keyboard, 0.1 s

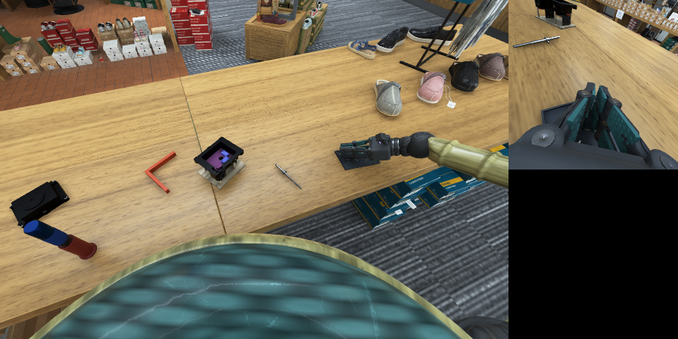R 358 623 546, -81 49 33, 37 0 93, 6. Base. Camera 656, 0 81 59, 100 0 0

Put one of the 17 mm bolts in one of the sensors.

> r2 x3
